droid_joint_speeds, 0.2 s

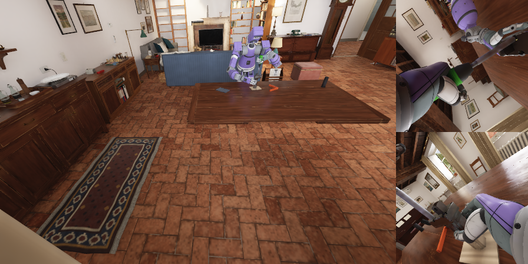R joints 76 18 -27 61 102 -53 8, 656 -17 856, -19 95 -26, 98 20 0, 30, tips 16 24 124, 21 68 125, 4 69 125, -12 70 122. L joints 94 23 -37 90 78 -46 -107, 689 -12 1068, 93 -35 -11, 36 93 9, 0, tips 14 -39 123, 18 -47 124, 7 -40 76, -10 -39 73. Torso joints 322. Base. Camera 2657 -526 1571, -80 -9 -59, -7 100 -5

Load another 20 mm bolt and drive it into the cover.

[0.00, 0.00, 0.00, 0.00, 0.00, 0.00, 0.00, 0.85, 0.000, 0.000, 0.000, 0.000, 0.000, 0.000, 0.000, 0.000, 0.000, 0.000, 0.000, 0.000, -0.01, 0.00, -0.01, 0.03, -0.02, 0.00, 0.03, 1.00, 0.000, 0.000, 0.000, 0.000, 0.000, 0.000, 0.000, 0.000, 0.000, 0.000, 0.000, 0.000, 0.000, 0.000, 0.000, 0.00]
